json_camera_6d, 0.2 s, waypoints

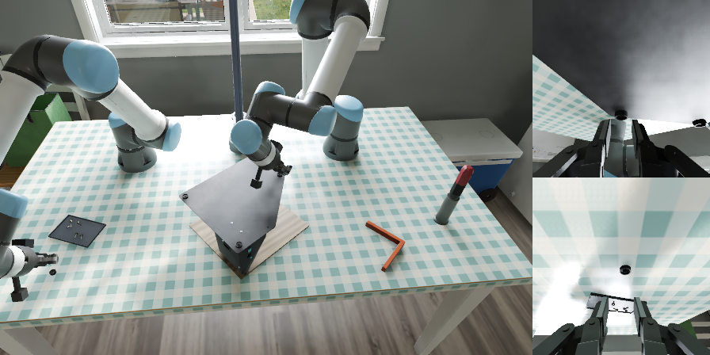R -617 230 940, -7 21 97, -99 6 -8, 33. L 41 -28 1082, 33 27 90, -82 -39 41, 28. Camera 1638, 1 -74 -67
{"right": {"position": [-0.617, 0.230, 0.940], "rotation": [0.073, 0.975, -0.210, -0.995, 0.057, -0.083], "gripper": 0.033}, "left": {"position": [0.041, -0.028, 1.082], "rotation": [-0.460, 0.883, -0.095, -0.824, -0.385, 0.415], "gripper": 0.028}}

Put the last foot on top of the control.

{"right": {"position": [-0.617, 0.229, 0.939], "rotation": [0.078, 0.975, -0.210, -0.995, 0.061, -0.084], "gripper": 0.033}, "left": {"position": [0.041, -0.029, 1.081], "rotation": [-0.460, 0.883, -0.096, -0.824, -0.385, 0.415], "gripper": 0.028}}
